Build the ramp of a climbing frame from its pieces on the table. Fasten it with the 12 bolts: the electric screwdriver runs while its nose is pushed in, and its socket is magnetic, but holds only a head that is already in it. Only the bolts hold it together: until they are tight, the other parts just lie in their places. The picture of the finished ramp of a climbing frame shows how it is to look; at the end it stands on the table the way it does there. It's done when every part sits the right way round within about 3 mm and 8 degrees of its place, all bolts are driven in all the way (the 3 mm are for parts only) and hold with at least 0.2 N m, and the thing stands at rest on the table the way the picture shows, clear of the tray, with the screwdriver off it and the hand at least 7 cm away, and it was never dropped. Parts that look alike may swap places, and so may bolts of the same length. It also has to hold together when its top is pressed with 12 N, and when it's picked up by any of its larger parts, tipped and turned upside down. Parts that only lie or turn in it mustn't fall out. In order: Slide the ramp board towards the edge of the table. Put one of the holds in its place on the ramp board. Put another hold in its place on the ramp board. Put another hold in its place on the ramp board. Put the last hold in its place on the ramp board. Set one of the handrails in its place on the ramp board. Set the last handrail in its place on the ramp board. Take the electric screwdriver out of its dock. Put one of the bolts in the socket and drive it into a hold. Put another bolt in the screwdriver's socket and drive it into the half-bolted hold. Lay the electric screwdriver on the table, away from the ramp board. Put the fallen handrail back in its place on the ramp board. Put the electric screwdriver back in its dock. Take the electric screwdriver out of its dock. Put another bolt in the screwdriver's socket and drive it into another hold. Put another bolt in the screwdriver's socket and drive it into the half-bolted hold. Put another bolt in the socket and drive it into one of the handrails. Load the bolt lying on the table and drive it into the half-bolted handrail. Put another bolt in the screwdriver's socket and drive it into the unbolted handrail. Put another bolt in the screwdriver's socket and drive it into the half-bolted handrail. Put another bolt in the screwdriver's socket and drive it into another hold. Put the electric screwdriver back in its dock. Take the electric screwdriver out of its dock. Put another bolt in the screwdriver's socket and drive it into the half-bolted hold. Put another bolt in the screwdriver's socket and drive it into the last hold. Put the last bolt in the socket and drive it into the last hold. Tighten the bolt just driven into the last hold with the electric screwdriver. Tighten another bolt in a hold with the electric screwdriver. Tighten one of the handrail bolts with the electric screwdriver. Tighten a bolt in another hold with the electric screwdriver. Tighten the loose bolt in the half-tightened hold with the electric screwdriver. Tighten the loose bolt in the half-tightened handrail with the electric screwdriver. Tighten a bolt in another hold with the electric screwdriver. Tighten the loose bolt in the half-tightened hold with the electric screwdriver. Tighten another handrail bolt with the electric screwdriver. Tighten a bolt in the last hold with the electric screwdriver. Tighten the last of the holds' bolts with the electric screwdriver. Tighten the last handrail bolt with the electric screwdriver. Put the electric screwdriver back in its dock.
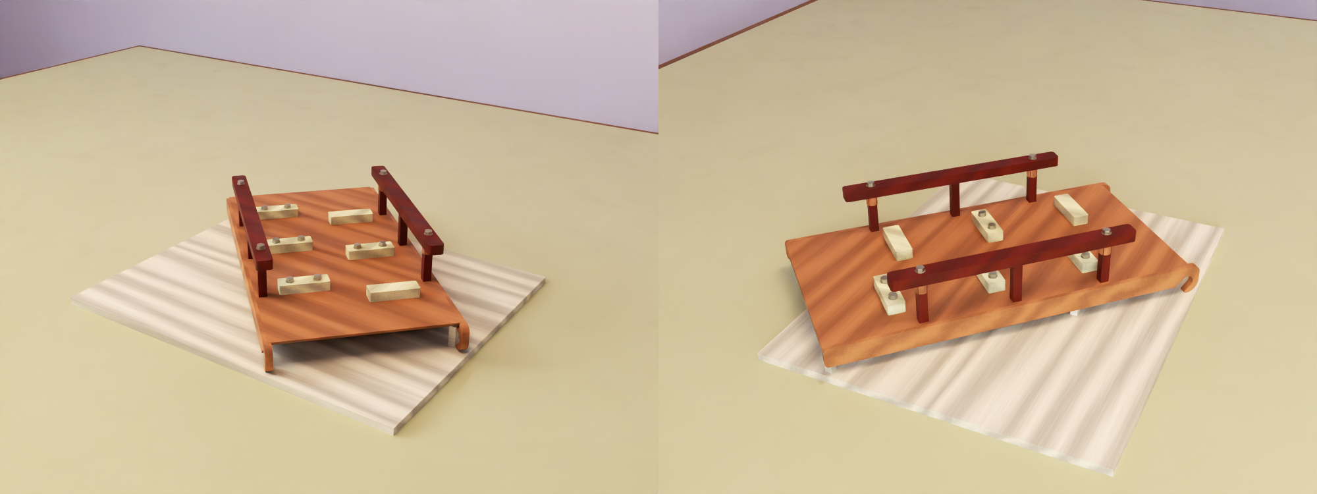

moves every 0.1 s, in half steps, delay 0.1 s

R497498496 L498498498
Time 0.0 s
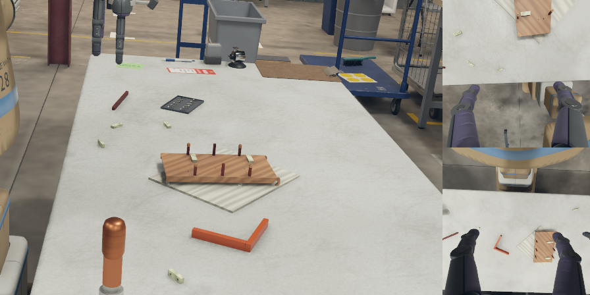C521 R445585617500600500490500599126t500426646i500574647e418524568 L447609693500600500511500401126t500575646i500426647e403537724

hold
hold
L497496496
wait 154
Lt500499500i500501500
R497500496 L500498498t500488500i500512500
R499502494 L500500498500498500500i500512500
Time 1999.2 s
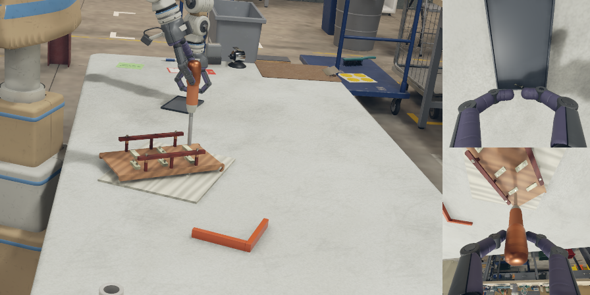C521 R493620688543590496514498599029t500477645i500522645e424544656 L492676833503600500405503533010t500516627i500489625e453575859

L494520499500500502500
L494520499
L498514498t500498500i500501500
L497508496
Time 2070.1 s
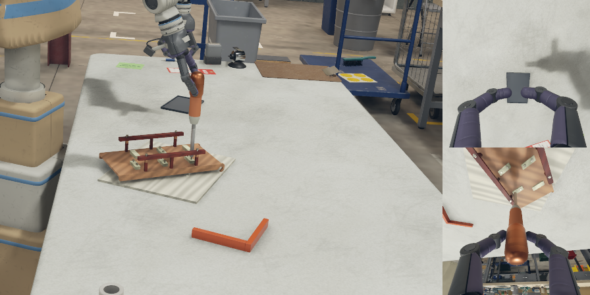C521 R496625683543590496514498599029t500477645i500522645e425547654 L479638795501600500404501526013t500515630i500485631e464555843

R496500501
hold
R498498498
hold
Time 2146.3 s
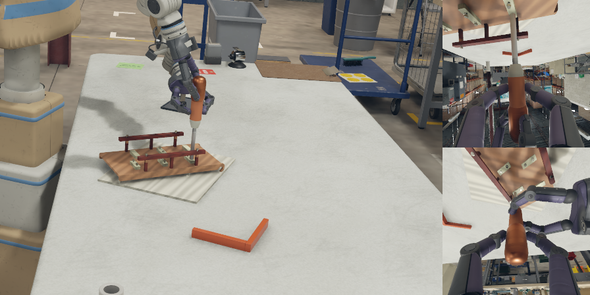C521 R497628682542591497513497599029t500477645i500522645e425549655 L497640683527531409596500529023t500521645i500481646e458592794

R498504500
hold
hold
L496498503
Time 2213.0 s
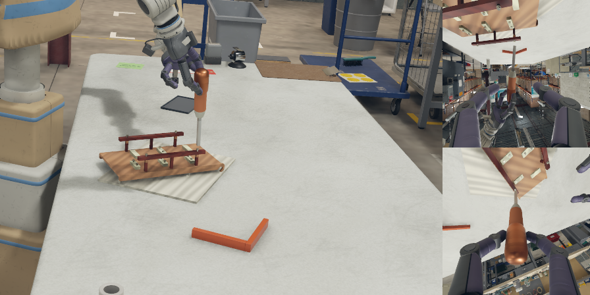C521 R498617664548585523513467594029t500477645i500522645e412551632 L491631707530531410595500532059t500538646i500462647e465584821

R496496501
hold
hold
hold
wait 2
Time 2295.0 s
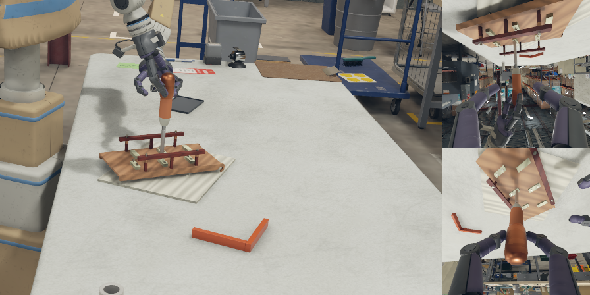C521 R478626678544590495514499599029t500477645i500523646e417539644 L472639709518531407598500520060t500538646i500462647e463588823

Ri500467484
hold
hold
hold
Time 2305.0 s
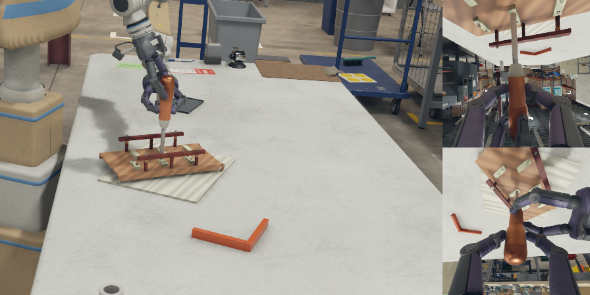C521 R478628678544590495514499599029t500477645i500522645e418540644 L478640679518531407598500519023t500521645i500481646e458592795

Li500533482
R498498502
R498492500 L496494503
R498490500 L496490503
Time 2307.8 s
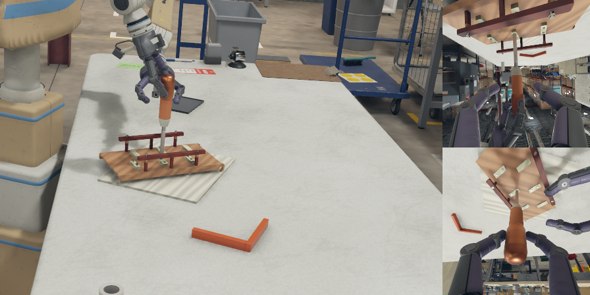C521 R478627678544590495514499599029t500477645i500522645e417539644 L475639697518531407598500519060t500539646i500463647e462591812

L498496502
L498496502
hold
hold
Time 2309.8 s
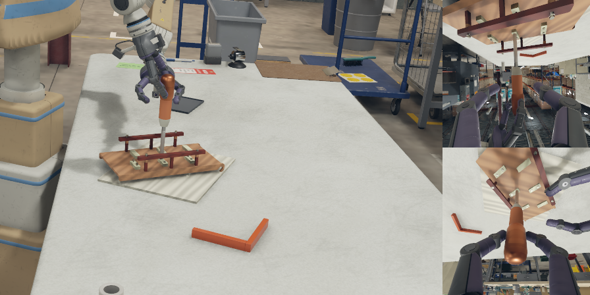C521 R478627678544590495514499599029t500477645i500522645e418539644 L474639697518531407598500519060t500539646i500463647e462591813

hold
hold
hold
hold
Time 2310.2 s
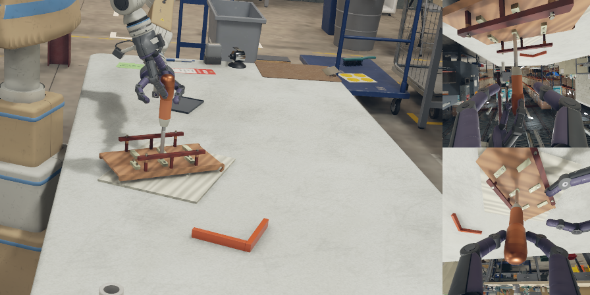C521 R478627678544590495514499599029t500477645i500522645e418539644 L474639697518531407598500519060t500539646i500463647e462591813

hold
hold
hold
Rt500523490
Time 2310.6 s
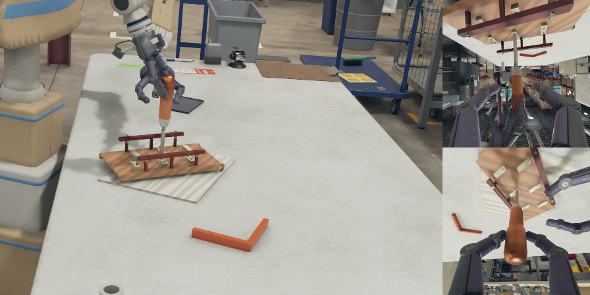C521 R478627678544590495514499599029t500477645i500522645e418539644 L474639697518531407598500519060t500539646i500463647e462591813

hold
R498490500
R498468500
R500446502
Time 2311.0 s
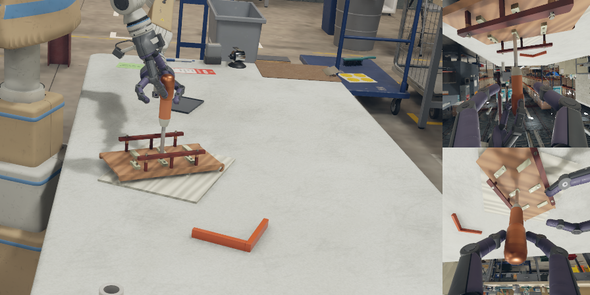C521 R478627678544590495514499599029t500477645i500522645e417539644 L475639697518531407598500519060t500539646i500463647e462591813

R498456502
hold
R496494501
hold
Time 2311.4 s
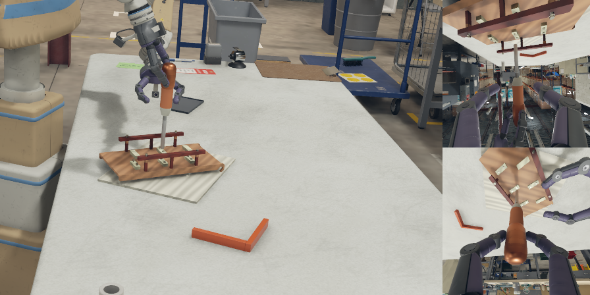C521 R478620678544590495514499599029t500477645i500522645e416535644 L474639697518531407598500519060t500539646i500463647e462591813

hold
hold
hold
hold
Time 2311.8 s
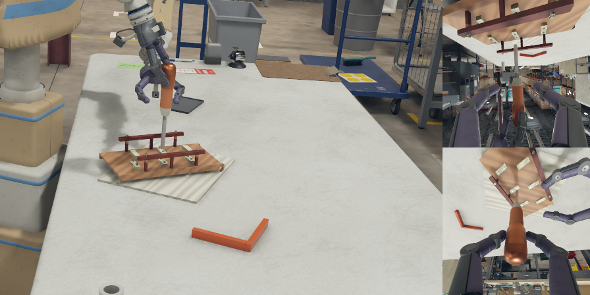C521 R478620678544590495514499599029t500477645i500522645e416535644 L474639697518531407598500519060t500539646i500463647e462591813

hold
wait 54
R498494500 L496496501
R498490502 L494494499
R496478501 L487488496
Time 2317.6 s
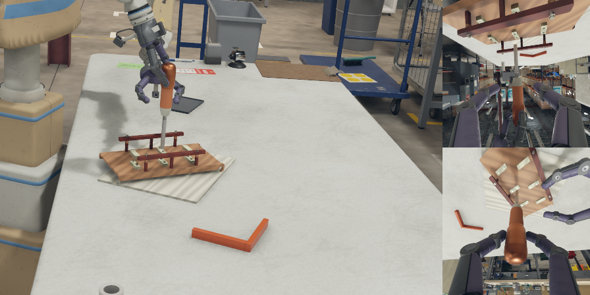C521 R478620678544590495514499599029t500477645i500522645e416535644 L474639697518531407598500519060t500539646i500463647e462591813

R494458499 L471474489e504488489
R487448486498500500500 L458464484
R476454462 L452460481500498498500
R468468441 L456466484
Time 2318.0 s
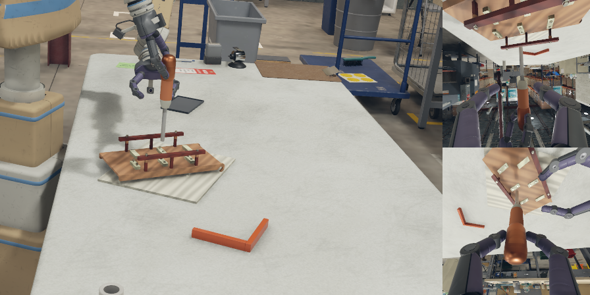C521 R477614677544590494514499599029t500477645i500522645e414531643 L470635695518531407598500519060t500539646i500463647e463589811

R463484432e451496446 L471478489
R464498440 L487488494
R476506462
R486510482
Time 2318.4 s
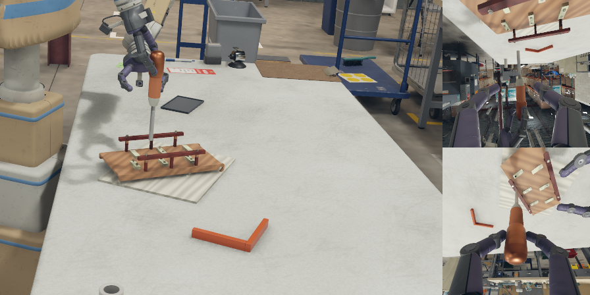C521 R471610666544590494514500599029t500477645i500522645e404530633 L464631692519531407598499520060t500539646i500463647e463589809

R495512497
R496510501
hold
R498498500
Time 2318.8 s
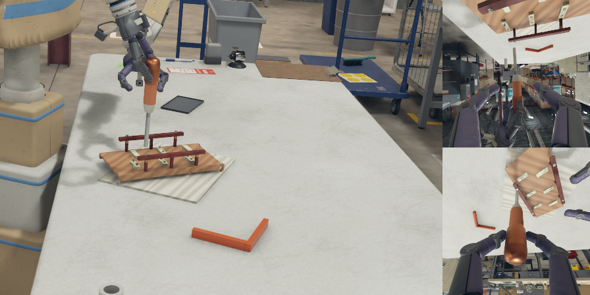C521 R469613662544590494514500599029t500477645i500522645e403532630 L464631692519531407598499520060t500539646i500463647e463589809

R498496502
hold
hold
hold
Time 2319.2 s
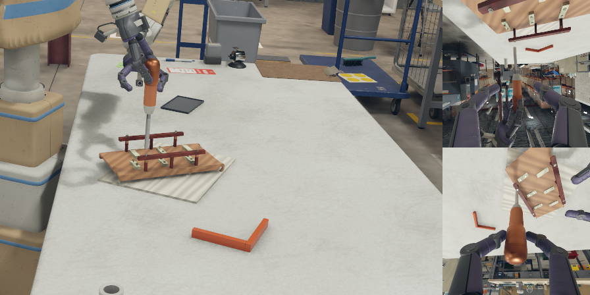C521 R469614661544590494514500599029t500477645i500522645e403532630 L464631692519531407598499520060t500539646i500463647e463589809

hold
hold
hold
hold
hold
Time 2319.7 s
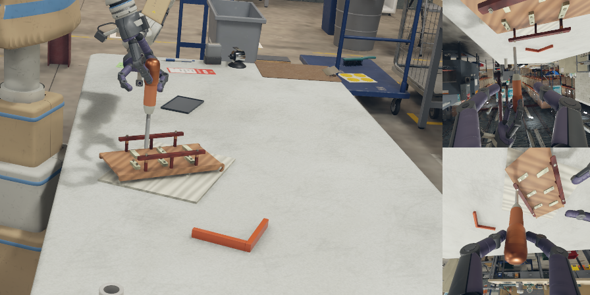C521 R469614661544590494514500599029t500477645i500522645e403532630 L464631692519531407598499520060t500539646i500463647e463589809

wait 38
R498496500
R497496496504500499500
R495496483512500498500
R494496469522500496500
R494502456528500497500
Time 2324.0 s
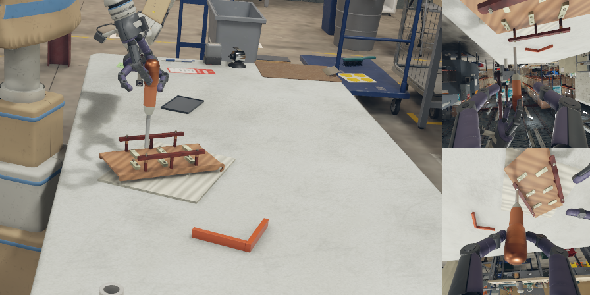C521 R469614659544590499514494599029t500477645i500522645e400534628 L464631692519531407598500520060t500539646i500463647e463589809

R493506451530500496500
R491508453530500496500
R493506461528500497500
R495504472520500496500
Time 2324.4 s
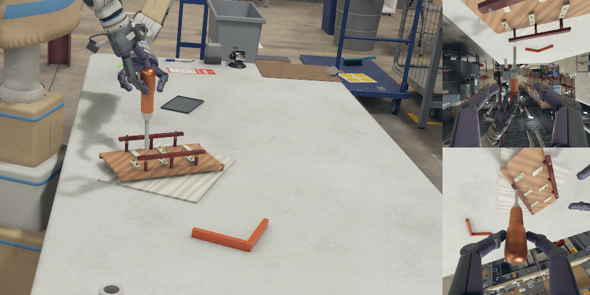C521 R468616649547587518514473595029t500477645i500522645e387542617 L464631692519531407598499520060t500539646i500463647e463589809

R497500486511500496500
R497498496
hold
hold
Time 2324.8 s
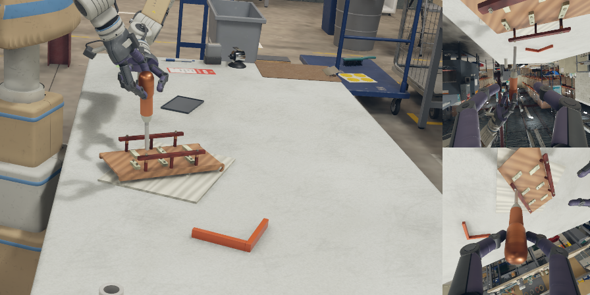C521 R467617647548584524513466593029t500477645i500522645e382546613 L464631692519531407598499520060t500539646i500463647e463589809

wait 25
R498498502
R499502504
R499506504
R498506502
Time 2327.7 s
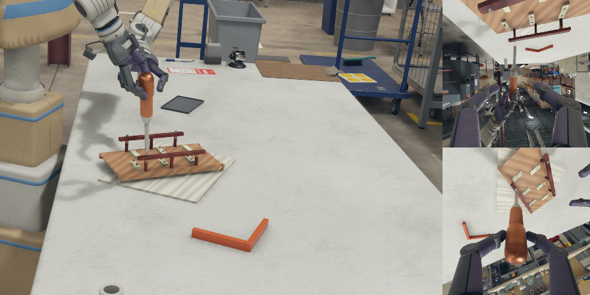C521 R467618646548584524513466593029t500477645i500522645e382547613 L464631692519531407598499520060t500539646i500463647e463589809

R498506500
R496504503e507496503
R496500503
R497498505
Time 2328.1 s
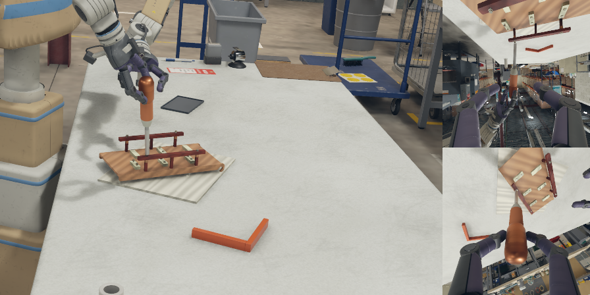C521 R468620646548584524513466593029t500477645i500522645e383547613 L464631692519531407598499520060t500539646i500463647e463589809

R499494515492500501500
R499488529482500503500
R502484542476500503500
R503484548472500503500
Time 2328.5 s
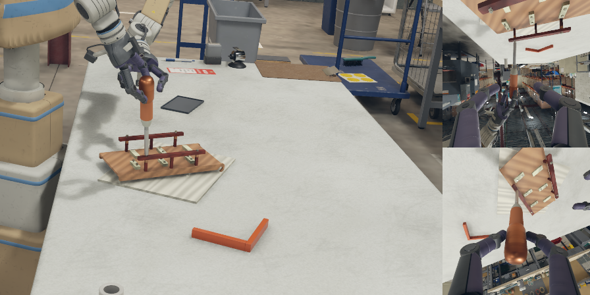C521 R468620649547586520513471595029t500477645i500522645e385545615 L464631692519531407598499520060t500539646i500463647e463589809

R503488550470500504500
R503490550470500504500
R502492542476500503500
R502494532482500503500
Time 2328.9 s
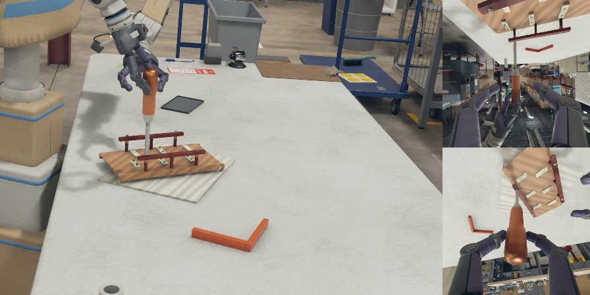C521 R469618658545589502514491599029t500477645i500522645e398538624 L464631692519531407598499520060t500539646i500463647e463589809

R499500518488500502500
R498504509
R496508503
R498508500
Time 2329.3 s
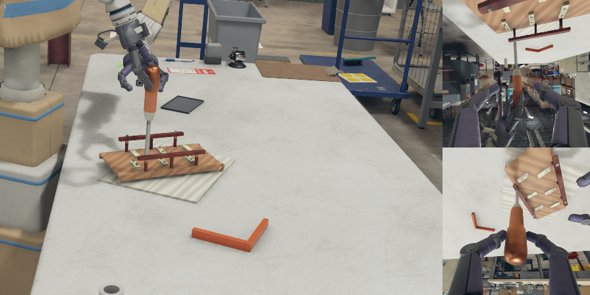C521 R469618662544590494514500599029t500477645i500522645e404535630 L464631692519531407598499520060t500539646i500463647e463589809

R498508500
R498506500
hold
hold
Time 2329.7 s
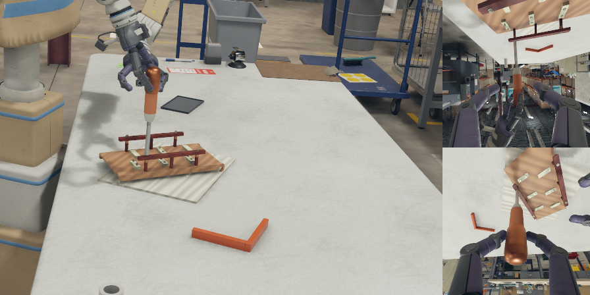C521 R470619662544589494514500599029t500477645i500522645e405536630 L464631692519531407598499520060t500539646i500463647e463589809

R496500501
R496494501
R496494501e499494504
hold
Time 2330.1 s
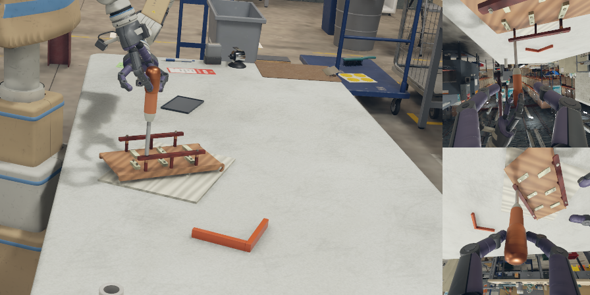C521 R470618662544590494514500599029t500477645i500522645e405536630 L464631692519531407598499520060t500539646i500463647e463589809

hold
hold
hold
hold
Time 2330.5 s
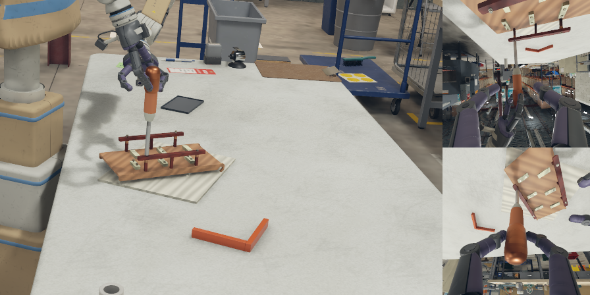C521 R469618662544590494514500599029t500477645i500522645e404535630 L464631692519531407598499520060t500539646i500463647e463589809

hold
hold
hold
hold
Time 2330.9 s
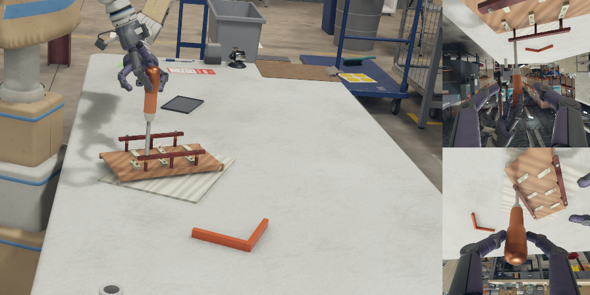C521 R469618662544590494514500599029t500477645i500522645e404535630 L464631692519531407598499520060t500539646i500463647e463589809

hold
hold
hold
hold
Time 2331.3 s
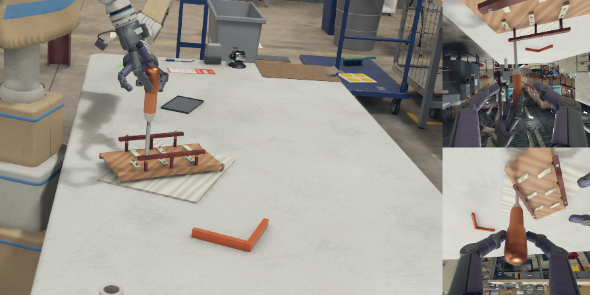C521 R469618662544590494514500599029t500477645i500522645e404535630 L464631692519531407598499520060t500539646i500463647e463589809

hold
hold
hold
hold
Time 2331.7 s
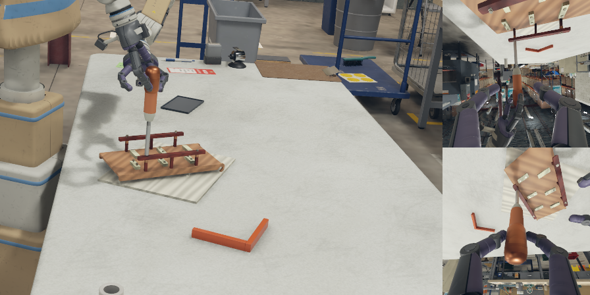C521 R469618662544590494514500599029t500477645i500522645e404535630 L464631692519531407598499520060t500539646i500463647e463589809

hold
hold
hold
hold
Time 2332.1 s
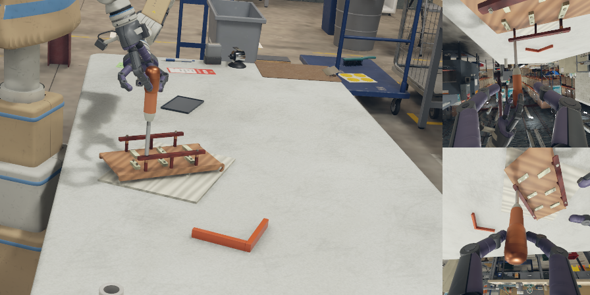C521 R469618662544590494514500599029t500477645i500522645e404535630 L464631692519531407598499520060t500539646i500463647e463589809

hold
hold
hold
hold
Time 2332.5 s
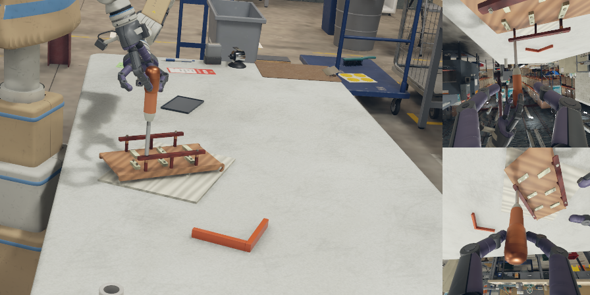C521 R469618662544590494514500599029t500477645i500522645e404535630 L464631692519531407598499520060t500539646i500463647e463589809

hold
hold
hold
hold
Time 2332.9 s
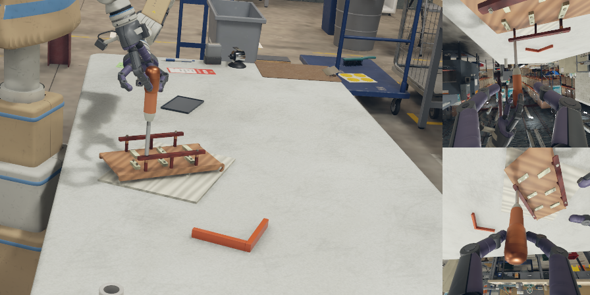C521 R469618662544590494514500599029t500477645i500522645e404535630 L464631692519531407598499520060t500539646i500463647e463589809

hold
hold
hold
hold
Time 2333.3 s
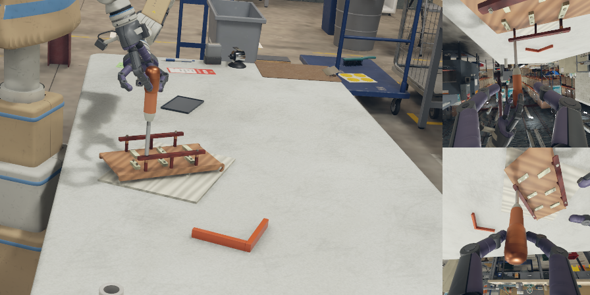C521 R469618662544590494514500599029t500477645i500522645e404535630 L464631692519531407598499520060t500539646i500463647e463589809

hold
hold
hold
hold
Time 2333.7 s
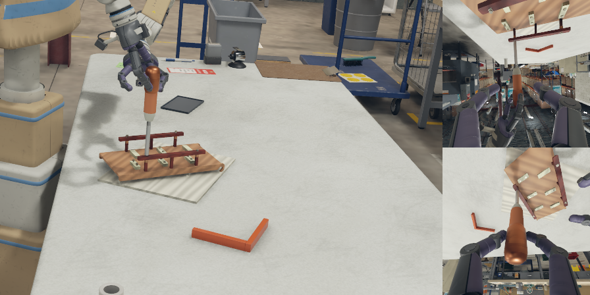C521 R469618662544590494514500599029t500477645i500522645e404535630 L464631692519531407598499520060t500539646i500463647e463589809

hold
hold
hold
L498496498t500497499i500504499
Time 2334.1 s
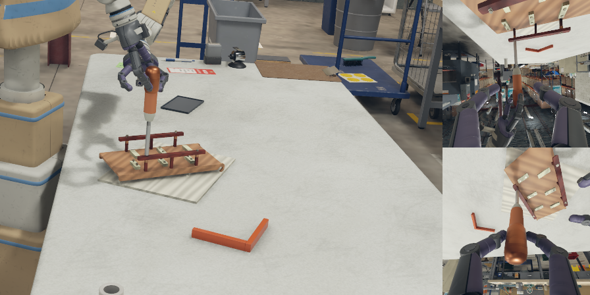C521 R469618662544590494514500599029t500477645i500522645e404535630 L464631692519531407598499520060t500539646i500463647e463589809

L499498492t500491499i500513498
L505498473t500484497i500523495
L510496447500498500500t500500501i500498500
L514496426t500506501i500491502e488496427
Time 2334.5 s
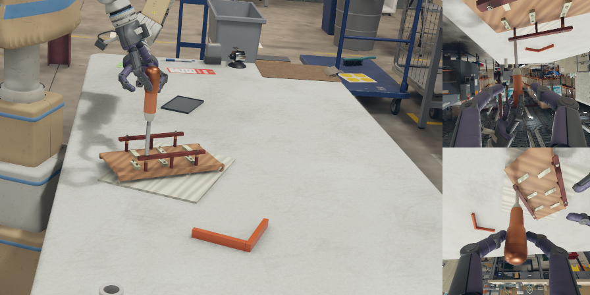C521 R469618662544590494514500599029t500477645i500522645e404535630 L464631689519531407598499520039t500530645i500474645e462589807

L517496417
L516498422t500499500i500497501
L514496432t500498500i500501500
L510496447
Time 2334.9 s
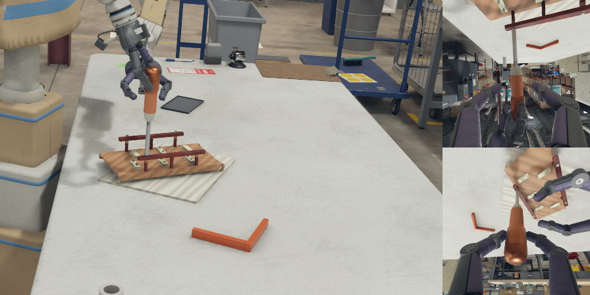C521 R469618661544590494514500599029t500477645i500522645e404535630 L468631673520531407598499520052t500535646i500466647e459589792

L509496460
L505498475
L503496485
hold
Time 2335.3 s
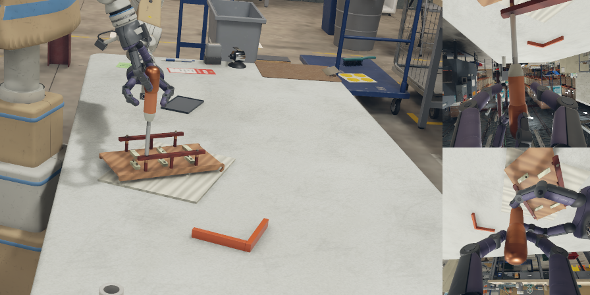C521 R469618661544590494514500599029t500477645i500522645e404535630 L470631664520531407598499520049t500533646i500468647e454589783

hold
L498496502
hold
hold
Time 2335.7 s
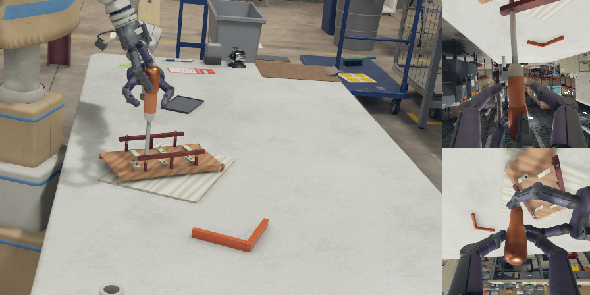C521 R469618662544590494514500599029t500477645i500522645e404535630 L470631663520531407598499521049t500533646i500468647e454589782

hold
hold
Lt500498500i500502500
Lt500494499i500509498
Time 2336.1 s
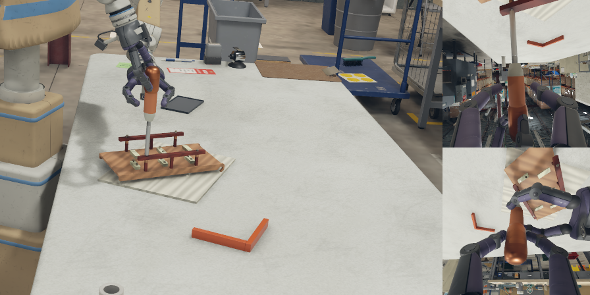C521 R469618661544590494514500599029t500477645i500522645e404535630 L470631663520531407598499521049t500533646i500468647e454589781

L497496505t500488497i500518495
Lt500499500i500500501
Lt500501501i500498502
Lt500502502
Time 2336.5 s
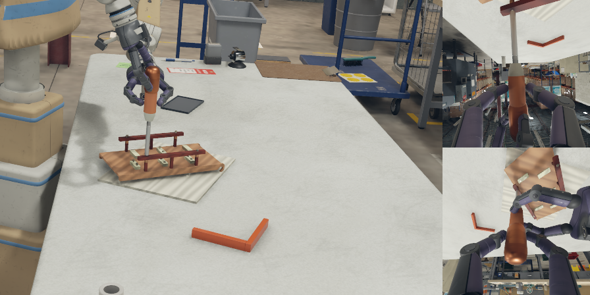C521 R469618661544590494514500599029t500477645i500522645e404535630 L470631663520531407598499521029t500525644i500479644e454589782

Lt500496500i500503500
Lt500495500i500504500
Lt500496499i500507498
Lt500489497i500517495
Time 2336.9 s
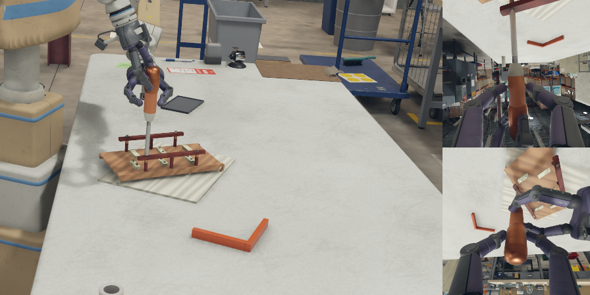C521 R469618661544590494514500599029t500477645i500522645e404535630 L470631663520531407598499521032t500524646i500476647e454589782

Lt500485495i500523492
Rt500522491 Lt500477491i500532485
Lt500477490i500532484
Lt500476489i500533483
